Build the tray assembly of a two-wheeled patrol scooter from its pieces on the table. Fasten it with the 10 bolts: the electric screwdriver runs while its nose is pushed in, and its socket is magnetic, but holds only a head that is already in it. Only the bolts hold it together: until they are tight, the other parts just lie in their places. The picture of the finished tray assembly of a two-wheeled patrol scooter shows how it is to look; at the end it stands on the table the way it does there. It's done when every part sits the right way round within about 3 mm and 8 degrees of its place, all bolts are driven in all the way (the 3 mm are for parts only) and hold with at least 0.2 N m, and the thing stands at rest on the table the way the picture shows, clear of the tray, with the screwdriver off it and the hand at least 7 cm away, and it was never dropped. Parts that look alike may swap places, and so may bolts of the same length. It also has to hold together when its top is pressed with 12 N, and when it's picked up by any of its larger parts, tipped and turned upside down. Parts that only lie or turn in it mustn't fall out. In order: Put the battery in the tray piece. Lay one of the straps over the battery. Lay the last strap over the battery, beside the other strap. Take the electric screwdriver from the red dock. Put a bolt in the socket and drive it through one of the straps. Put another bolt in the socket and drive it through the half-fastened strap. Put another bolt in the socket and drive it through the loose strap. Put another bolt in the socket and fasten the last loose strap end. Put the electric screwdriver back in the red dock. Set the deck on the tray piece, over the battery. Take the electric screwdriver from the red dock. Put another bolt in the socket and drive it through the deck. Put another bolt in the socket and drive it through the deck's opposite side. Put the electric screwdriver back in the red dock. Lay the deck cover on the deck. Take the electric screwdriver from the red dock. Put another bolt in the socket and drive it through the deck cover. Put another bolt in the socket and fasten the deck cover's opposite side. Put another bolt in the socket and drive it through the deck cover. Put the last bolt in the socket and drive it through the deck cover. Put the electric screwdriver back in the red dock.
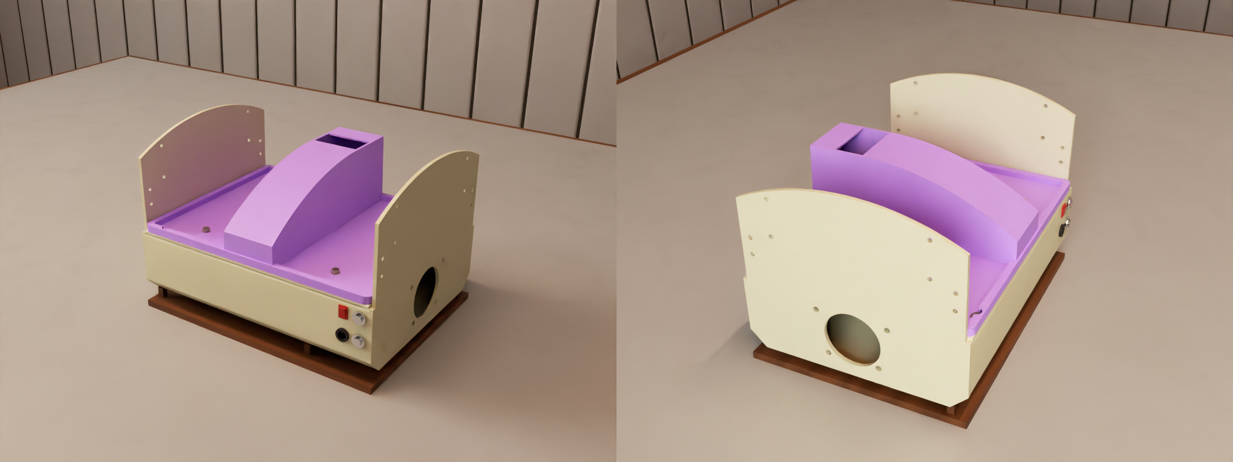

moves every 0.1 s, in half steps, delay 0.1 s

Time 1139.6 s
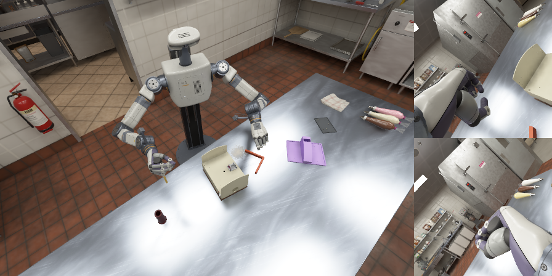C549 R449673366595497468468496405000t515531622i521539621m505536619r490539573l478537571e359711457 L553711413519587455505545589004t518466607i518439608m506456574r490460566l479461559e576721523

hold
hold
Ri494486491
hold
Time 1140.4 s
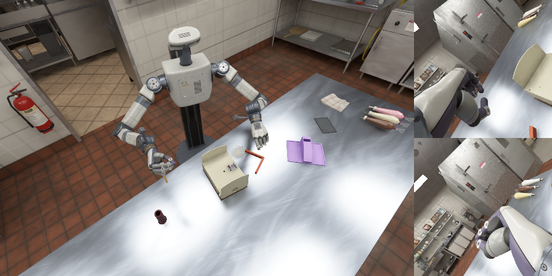C549 R450673367595497468468496406000t515531622i521539621m505536619r490539573l478537571e359711457 L554711414518587454505545589004t518466607i518439608m506456574r490460566l479461559e576721523

hold
hold
Rm500497498
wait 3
R500498500
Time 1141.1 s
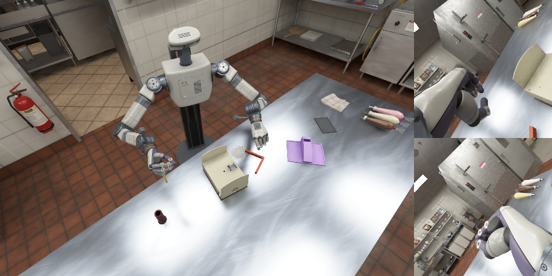C549 R450673367595497468467496406000t515531622i521539621m505536619r490539573l478537571e359711457 L553711414518587454505545589004t518466607i518439608m506456574r490460566l479461559e576721523

R496502494501498503500
R490506484501496503500
R482514467500494500500
R478522457500492500500
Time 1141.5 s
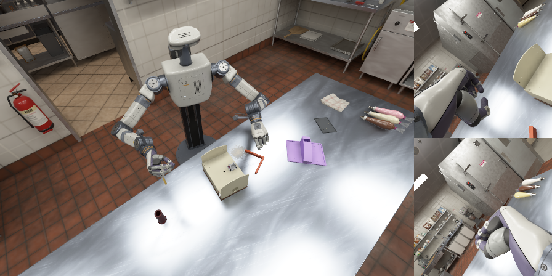C549 R449674364595498470470496405000t515531622i521539621m505536619r490539573l478537571e358710457 L553711414518587454505545589004t518466607i518439608m506456574r490460566l479461559e576721523

R481518460499492502500
R483512470501494503500
R489508477502494501500
R491508478501494503500
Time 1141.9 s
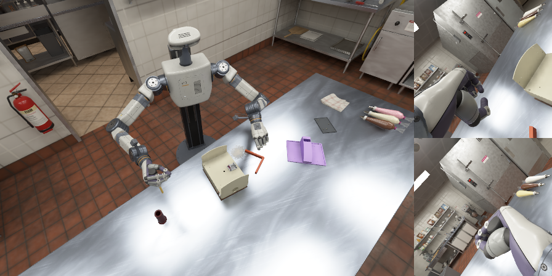C549 R445678356597497475475496403000t515531622i521538621m505536619r490539573l478537571e356701455 L553711414518587455505545589004t518466607i518439608m506456574r490460566l479461559e576721523

R491510476501496503500
R490510475499496502500
R488512474
R478516467502496501500e512434484
